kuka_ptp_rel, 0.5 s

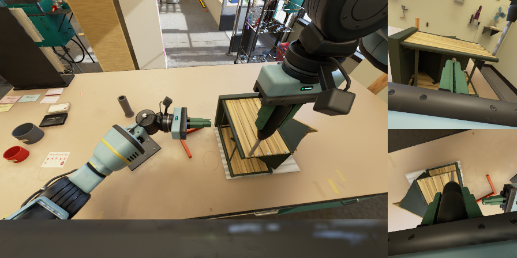R joints 132 44 -85 122 110 -97 74, 385 -165 329, 1 0 -100, -11 99 0, 36. L joints 60 18 -45 82 -58 52 -81, 514 -49 174, -1 -100 0, -100 1 0, 2. Torso joints 430. Base. Head 0 52. Camera 176 0 573, 62 0 -79, 0 -100 0

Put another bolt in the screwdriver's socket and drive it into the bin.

R: PTP_REL {A1 -0.15, A2 0.07, A3 -0.09, A4 0.05, A5 -0.19, A6 0.09, A7 -0.07}
R: GRIP(25.9)
L: GRIP(0.0)
